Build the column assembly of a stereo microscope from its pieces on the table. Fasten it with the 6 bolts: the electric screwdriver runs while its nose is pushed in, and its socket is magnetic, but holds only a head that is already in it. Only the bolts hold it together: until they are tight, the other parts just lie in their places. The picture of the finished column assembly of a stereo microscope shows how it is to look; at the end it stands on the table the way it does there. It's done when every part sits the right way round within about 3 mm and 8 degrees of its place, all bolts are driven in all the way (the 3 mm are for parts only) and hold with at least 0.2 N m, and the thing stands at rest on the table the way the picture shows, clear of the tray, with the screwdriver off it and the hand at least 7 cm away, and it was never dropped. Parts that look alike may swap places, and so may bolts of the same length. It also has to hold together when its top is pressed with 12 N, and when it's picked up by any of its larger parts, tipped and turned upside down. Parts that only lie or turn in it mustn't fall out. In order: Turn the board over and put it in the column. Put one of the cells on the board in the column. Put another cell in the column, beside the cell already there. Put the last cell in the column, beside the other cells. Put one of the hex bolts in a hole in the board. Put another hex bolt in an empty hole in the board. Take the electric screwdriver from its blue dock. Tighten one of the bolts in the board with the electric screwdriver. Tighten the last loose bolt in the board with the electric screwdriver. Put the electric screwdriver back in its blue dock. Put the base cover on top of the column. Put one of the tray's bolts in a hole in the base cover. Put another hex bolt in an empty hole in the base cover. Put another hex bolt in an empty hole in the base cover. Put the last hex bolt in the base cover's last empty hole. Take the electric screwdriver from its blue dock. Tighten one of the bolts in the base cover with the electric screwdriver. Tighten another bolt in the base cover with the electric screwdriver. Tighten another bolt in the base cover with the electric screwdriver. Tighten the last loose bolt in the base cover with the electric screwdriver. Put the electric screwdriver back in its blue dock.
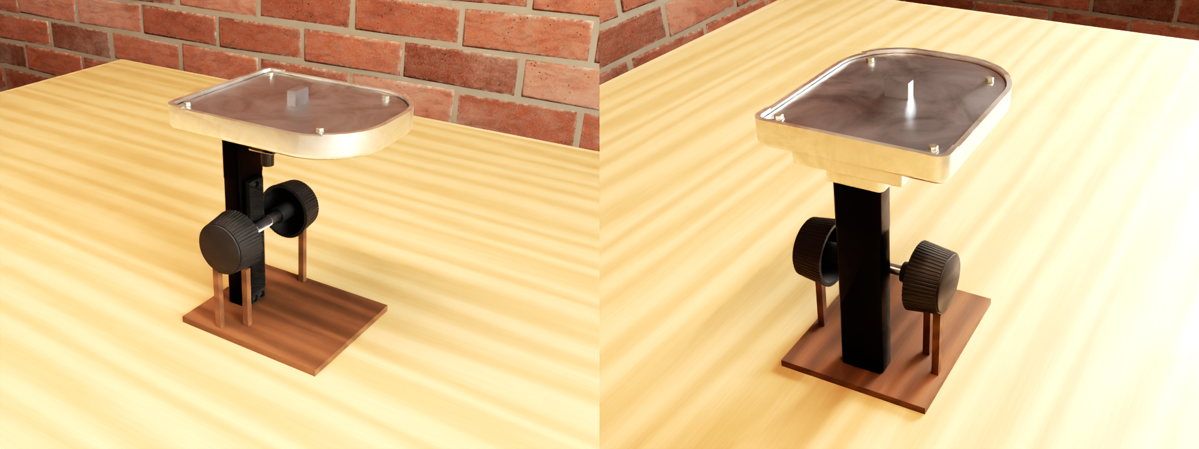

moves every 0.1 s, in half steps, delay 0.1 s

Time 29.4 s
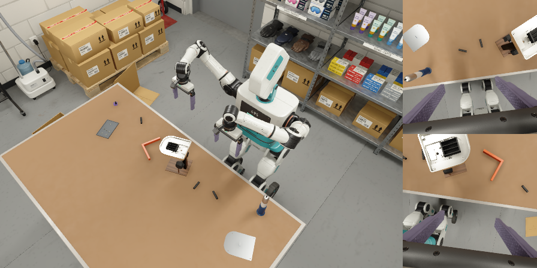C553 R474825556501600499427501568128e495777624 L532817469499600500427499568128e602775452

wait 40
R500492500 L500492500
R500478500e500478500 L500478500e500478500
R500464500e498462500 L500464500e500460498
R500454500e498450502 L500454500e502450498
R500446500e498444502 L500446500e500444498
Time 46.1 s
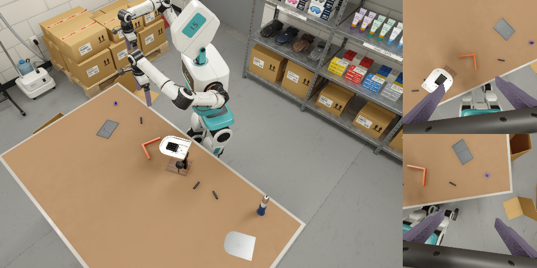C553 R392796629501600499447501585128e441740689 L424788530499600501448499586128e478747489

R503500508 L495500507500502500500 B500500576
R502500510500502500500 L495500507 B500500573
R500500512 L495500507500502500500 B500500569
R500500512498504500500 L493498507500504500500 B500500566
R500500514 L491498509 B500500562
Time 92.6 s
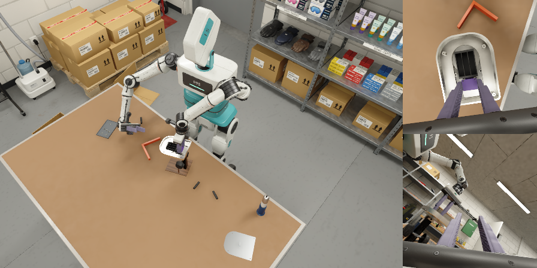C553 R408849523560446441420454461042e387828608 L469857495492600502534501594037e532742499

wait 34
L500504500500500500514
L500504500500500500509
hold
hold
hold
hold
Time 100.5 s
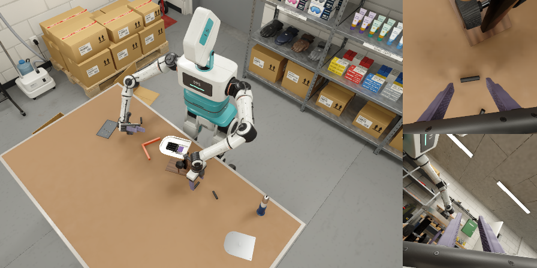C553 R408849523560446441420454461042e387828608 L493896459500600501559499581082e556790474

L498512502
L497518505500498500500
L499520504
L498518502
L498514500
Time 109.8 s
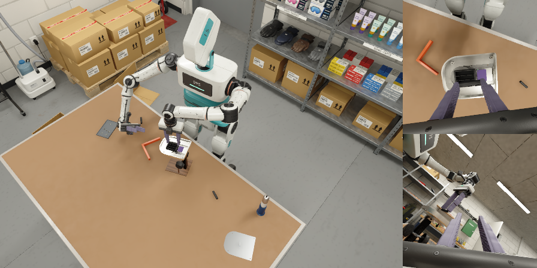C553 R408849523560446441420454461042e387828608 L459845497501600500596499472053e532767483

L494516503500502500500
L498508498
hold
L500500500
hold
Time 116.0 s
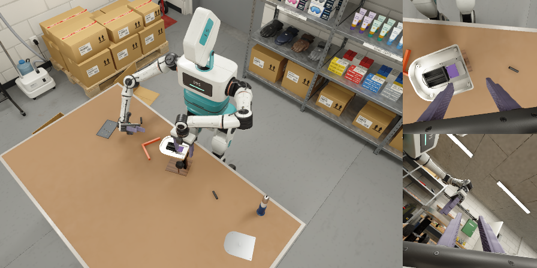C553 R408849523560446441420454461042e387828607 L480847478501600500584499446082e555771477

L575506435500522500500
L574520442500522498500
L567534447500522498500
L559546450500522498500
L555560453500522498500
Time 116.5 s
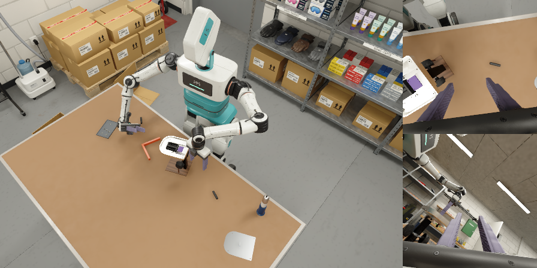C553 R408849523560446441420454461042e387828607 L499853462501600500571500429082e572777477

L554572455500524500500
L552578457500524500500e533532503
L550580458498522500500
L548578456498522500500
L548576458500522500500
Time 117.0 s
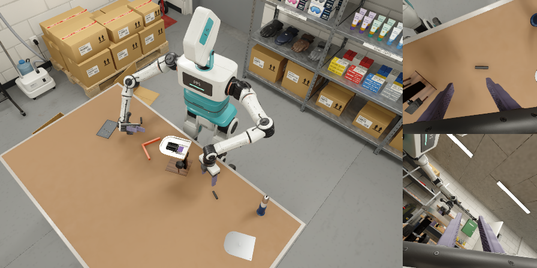C553 R408849523560446441420454461042e387828607 L513874450501600500553499415082e580787477

L541574463500518500500
L533572468498516500500
L521564478498512500500
L512554488498506500500
L505538493e491510497
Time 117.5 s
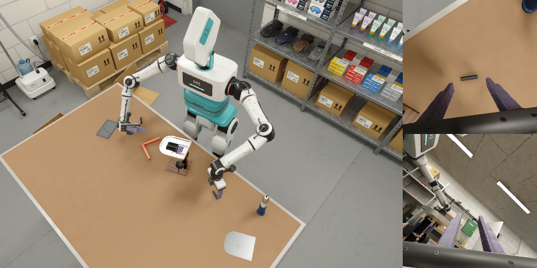C553 R408849523560446441420454461042e387828607 L521893443501600500542499409082e580795477

L504524497
L500512500
hold
hold
hold
hold
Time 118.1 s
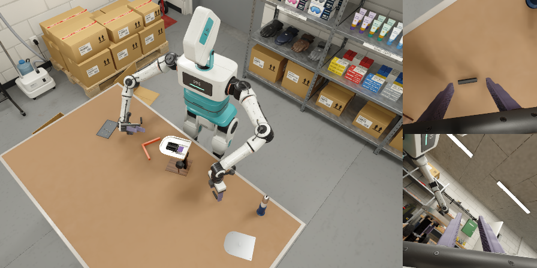C553 R408849523560446441420454461042e387828607 L521896443501600499542499409082e579796477

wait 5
L500500500500500500486
L500504502
L498508502
L497514505
L497516505
L497518507
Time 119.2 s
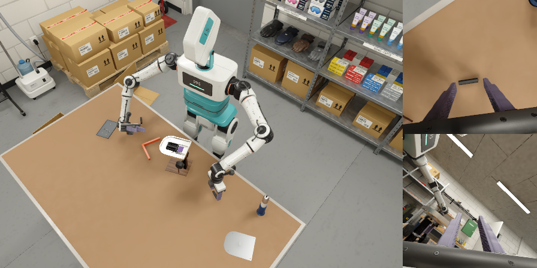C553 R408849523560446441420454461042e387828607 L520899443501600499542499409068e578797476

L499518506
L501514504
L500508500
L500506498
hold
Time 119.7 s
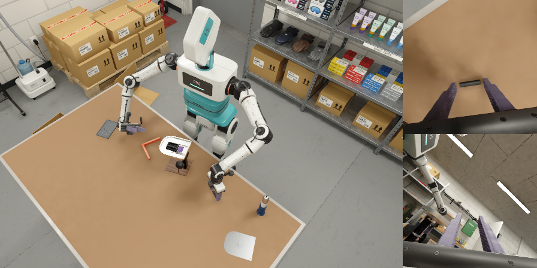C553 R408849523560446441420454461042e387828607 L520902444501600499542499409068e577799476

L500502500
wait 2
L500500500500498500460
L500500500500498500460
L500500500500500500460
hold
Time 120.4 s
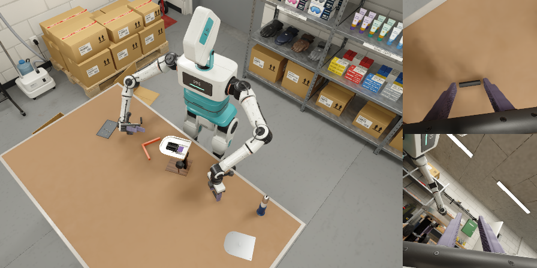C553 R408849523560446441420454461042e387828607 L520902444501600499543499410068e577799476

L500500500500500500460
L500500500500500500490
L500500500500500500490
L500500500500500500490
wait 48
R500502502500500502540 L500498500
R499506508505500507500 L500490500
R497512517510502515500 L498480500500502500500
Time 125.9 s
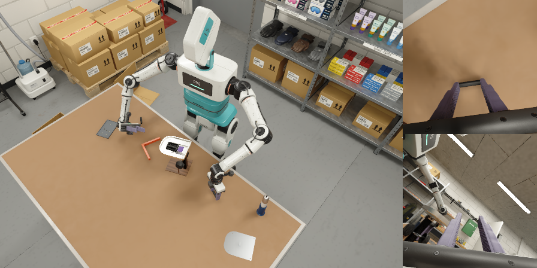C553 R408849523561447441421453461042e387828607 L520902444501600499542499409053e577799476

R495520529518504525500 L495466505500506500500
R494530541526502536500 L489454510500512500500
R494538554532502546500 L478442518502524500500
R491544560534502551500 L467434523502536500500
R490546564537500553500 L459428533500548500500e489466498
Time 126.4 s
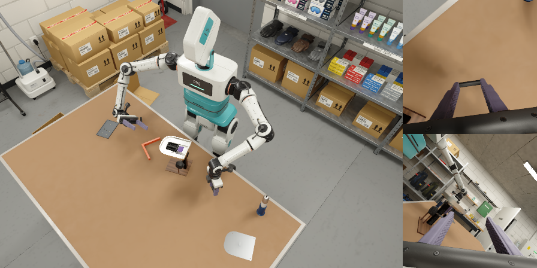C553 R407858535571488430439439449082e381810628 L516888448501600499525499403053e579793477

R490546564539498555500e509432598 L452426540500556500500
R486546567539496555500 L446428541500560500500e475466496
R483546570537496555500 L446430543502562500500
R480540568537494555500 L446422543502562500500
R481544570539492553500e536494571 L450426544502562498500
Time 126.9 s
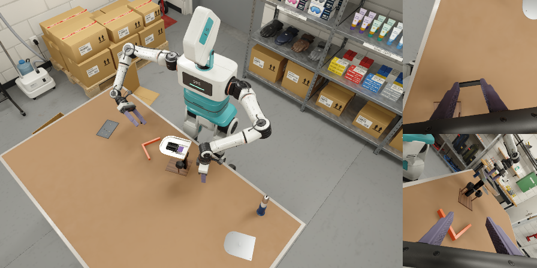C553 R404869552565542437469438427082e385798649 L503870458500600499475499403053e575785476

R479544570539492553500 L452426540500562500500e466466501
R475546573541492552500 L453426538500562500500
R474542577541490552500 L451424538502562500500
R474540579542490550500 L447430539502562500500
R474538577542490550500 L444438541500560500500
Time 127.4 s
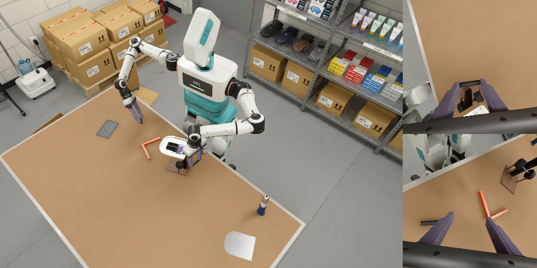C553 R397882574532590470504467406082e395797664 L488847470500600499421499439053e563775476

R473538573542490546500 L440450544500560500500
R478540564537492539500 L437470547500562500500
R483542547527492530500 L431490551500562500500
R489540530517494520500 L426508556500562500500e426498508
R492536515512498510500 L426516556500560502500
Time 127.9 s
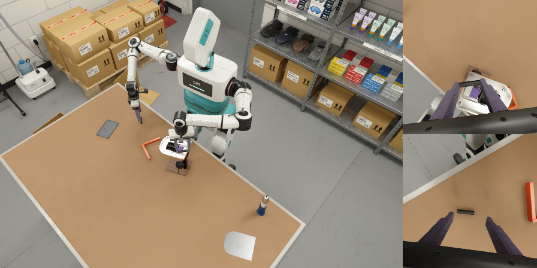C553 R392893589502600498517498401082e392796660 L470841484500600499400500493053e545773478

R497528507 L431522551500554502500
R500518502 L442524546500546502500
R500508502 L459524535500532502500
L473522522500520500500
L485518510500510500500
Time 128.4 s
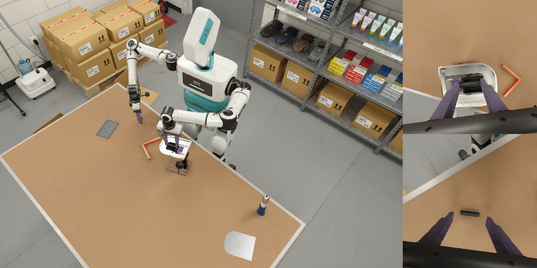C553 R391897590500600501517501401082e390797658 L456847495499600500405499530053e530776481

L494514503
hold
hold
hold
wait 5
L500500500500502500500
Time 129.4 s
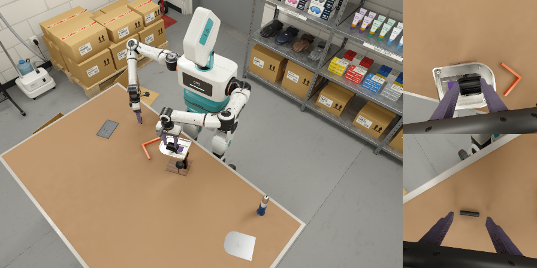C553 R391897590500600501517501401082e390797658 L456848495499600499405499532053e529777481

hold
L500502500
L500506502
L500510502
L498514502
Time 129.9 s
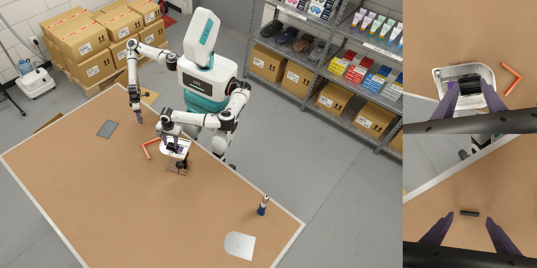C553 R391897590500600501517501401082e390797658 L456850495499600499405499532053e529778481

L500514502
L502512502
L502510500
L500506500
L500504500
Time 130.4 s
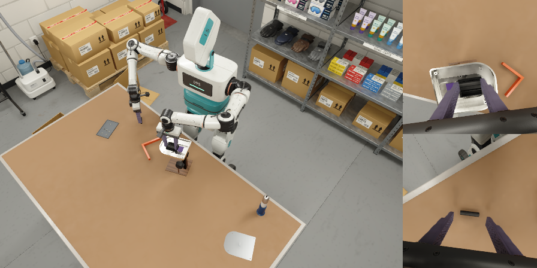C553 R391897590500600501517501401082e390797658 L456853495499600500405499532053e529779480

L500504500
L502504500
L502504500
hold
L500502500
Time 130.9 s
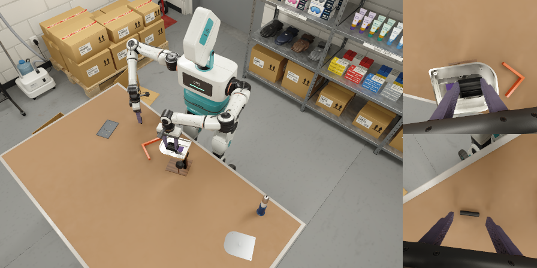C553 R391897590500600501517501401082e390797658 L456854495499600500405499532053e529780480

L500502500
L500504500
hold
L500502498
hold
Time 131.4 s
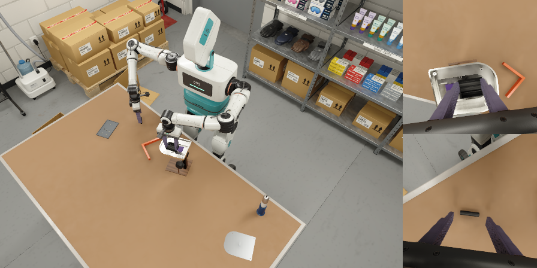C553 R391897590500600501517501401082e390797658 L456854495499600499405499532053e529780480

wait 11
R500500500500500500486
R502504500
R502508500500498500500
R502514502
R502516502
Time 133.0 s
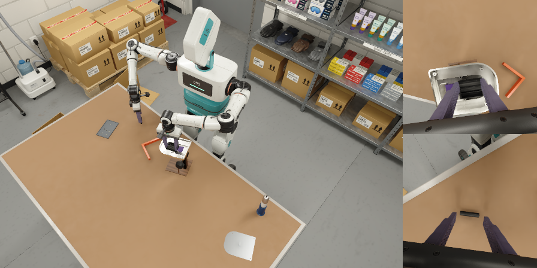C553 R392898590500600501517501402068e390797657 L456854495499600500405499532053e529780480

R502518502
R500518500500498500500
R500514500
R500510500 L500500500
R500506500
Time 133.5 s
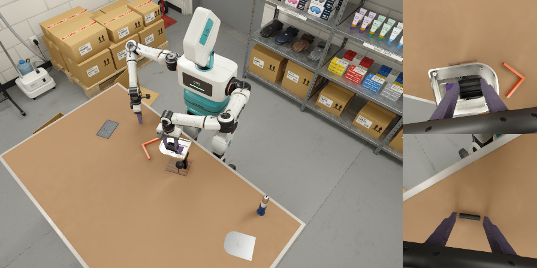C553 R392902590500600501518501402068e389798656 L456854495499600500405499532053e529780480

R500504500
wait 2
R500500500
R500500500500500500460
R500500500500500500460
R500500500500500500460
hold
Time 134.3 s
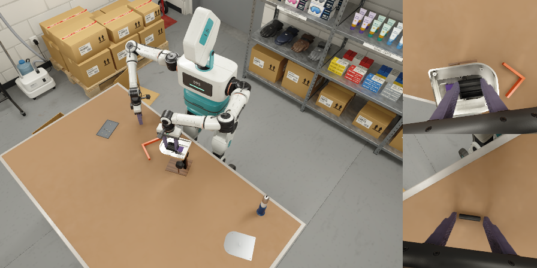C553 R392903590500600501518501402067e389798655 L456854495499600500405499532053e529780480

R500500500500500500460
R500500500500500500490
R500500500500500500490
R500500500500500500490
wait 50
L500502500
L500504500
L500504500
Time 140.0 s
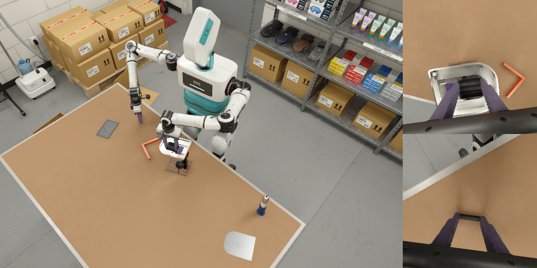C553 R392903590500600501518501402053e389798655 L456855495499600500405499532053e529780480

L500504500
L500504500500500500515
L500502500500500500509
hold
hold
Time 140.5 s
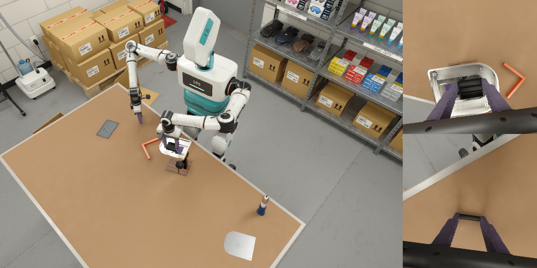C553 R392903590500600501518501402053e389798655 L456855495499600499405499532063e529780480

hold
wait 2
R500492500 L498496500
R502484500 L500490500
R505472495500496500500 L502478500
R509460493500488500500 L508470497
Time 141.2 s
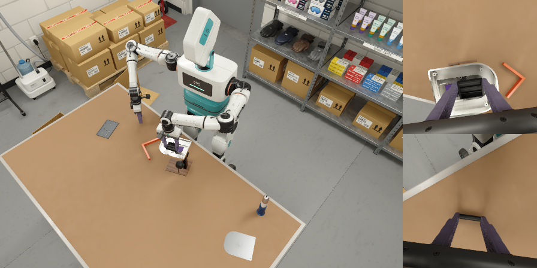C553 R392901590500600501519501402053e389797656 L456854495499600500405499532062e529779480

R516454483500474500500 L523468490
R524452472500460500500 L538472484
R530456461500448500500 L555480477
R533460454500438500500 L571488473
R535462452500432500500 L582492469
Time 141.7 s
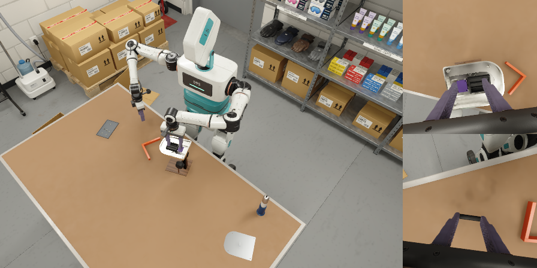C553 R397890584500600501546501411053e388797655 L464847492499600499405499532062e538777478

R537462454500432500500 L588496468
R537462454500432500500 L592496469e594500495
R537462452500432500500 L594496469
R537462452500432498500e480490436 L592496467
R537462452500432498500 L591498463
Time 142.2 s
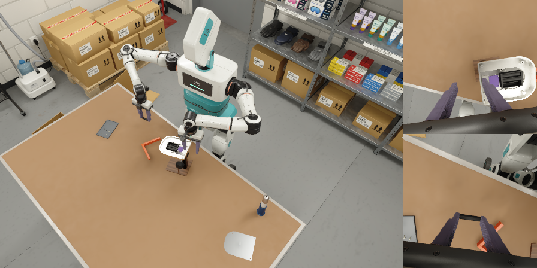C553 R408878570499600500593501464053e381797637 L490845482498600499405499533062e568778476

R535460452500432500500 L589498464
R537462454500432500500 L586496468
R537464452500432500500 L577496472e571508523
R539464449500432500500 L563498476
R539462449500432500500 L546500483
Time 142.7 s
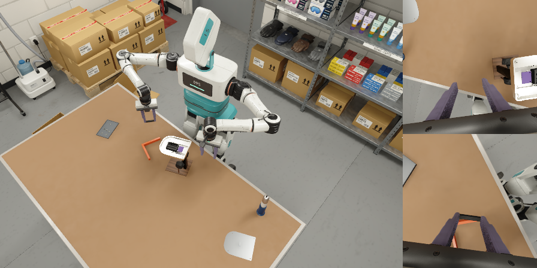C553 R418867557499600500596501528053e379793618 L513844473498600499405498533062e590781482

R537460450500432500500 L531502489
R537460452500432498500e507476432 L515502496
R537462452500432498500 Le502498502
R535464452500432500500e516478437
R533462452500432500500 L500500500
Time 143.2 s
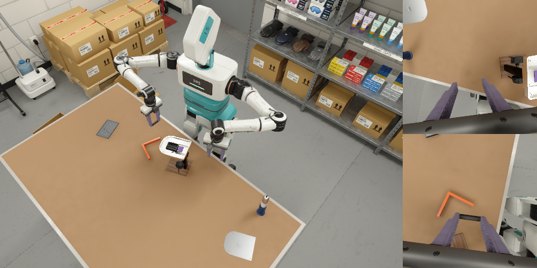C553 R429857543500600500559500581053e381788599 L519845472499600500405499532062e593783483

R535458452498432500500
R537462454498432500500
R537464452500432500500
R537464450500432500500
R537466452500432498500
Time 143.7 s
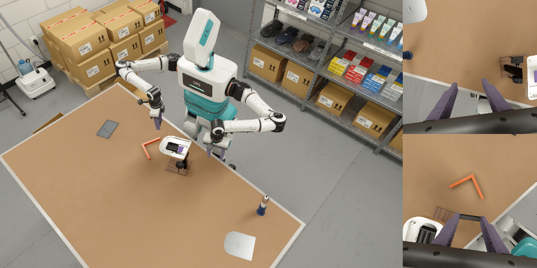C553 R438846530500600500498500600053e388783582 L519844471499600499405499532062e593783483

R537470454500430500500e532484448
R537480452498430500500
R539490449498432500500
R538504447500432500500
R540512447500432500500
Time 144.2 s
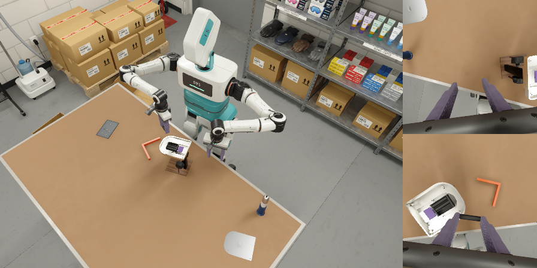C553 R448840516500600500437500578053e398782567 L519845471499600499405499532062e593783483

R539520449498436500500
R533524454498442498500
R525526464498456498500
R516524473498470500500
R510520486498484500500
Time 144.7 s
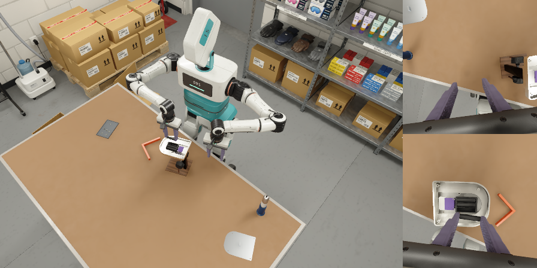C553 R457846504501600500407501536053e407786558 L519844471499600499405499532062e593783483

R505514495
R500508500
R498504500500500500500
hold
R500500500
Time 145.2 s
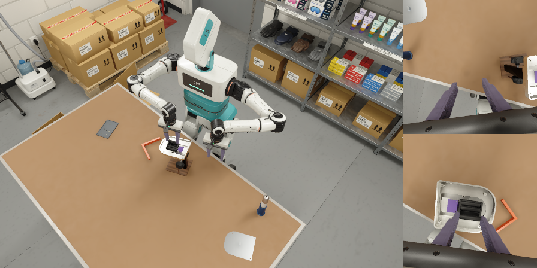C553 R458849503501600500405501532053e407787557 L519844471499600499405499532062e593783483

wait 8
R500504500
R502508500
R502512500
R500514498
R500514498
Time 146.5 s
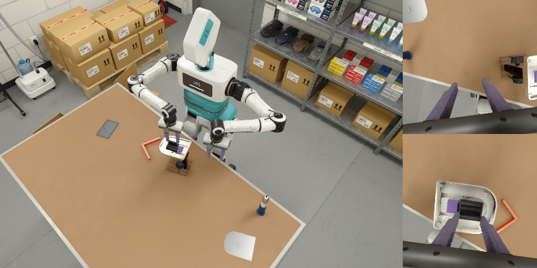C553 R458851503501600500405501532053e407788557 L519844471499600499405499532062e593783483

R500510500
R500508500
R500506500
R500506500
R502504500
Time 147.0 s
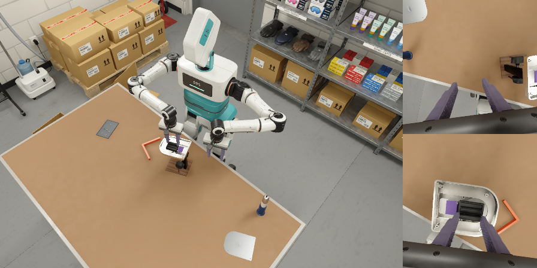C553 R458854503501600500405501532053e407790557 L519844471499600499405499532062e593783483

R502502500
R502502500
R502504500
hold
R502504500
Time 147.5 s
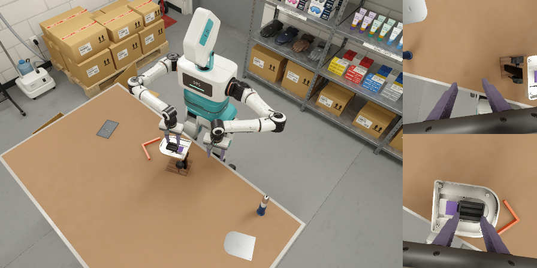C553 R458854503501600500405501532053e407790557 L519844471499600499405499532062e593783483

R502504500
R502504500
hold
hold
hold
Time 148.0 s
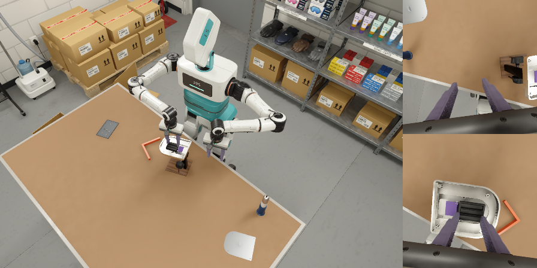C553 R458855503500600500405500532053e407790557 L519844471499600499405499532062e593783483

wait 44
R502502500
R500504500
R500506500
hold
R500502502500498500515
R500502502500498500509
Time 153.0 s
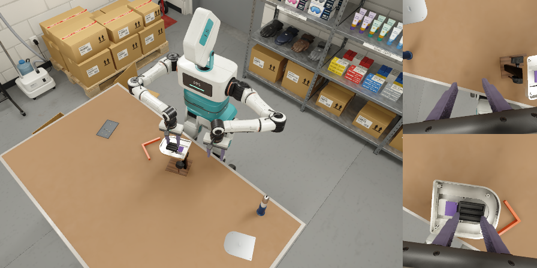C553 R458856503501600500405501532053e407791557 L519844471499600499405499532062e593783483

hold
hold
hold
hold
R500500500
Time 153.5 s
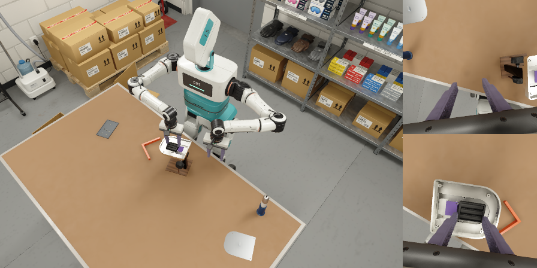C553 R459856503501600499405501531062e407791557 L519844471499600499405499532062e593783483

R500494500
R500482500
R500468498
R500462498
R500458500
R500464500
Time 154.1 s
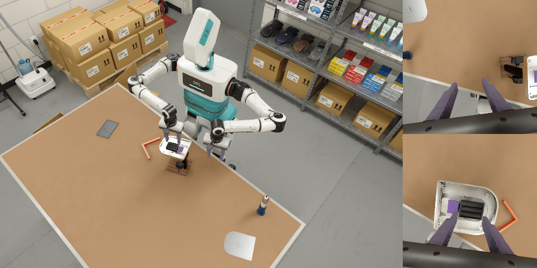C553 R459849503501600500405501531062e408787557 L519844471499600499405499532062e593783483

R498472498
R498482500
hold
R500500500
hold
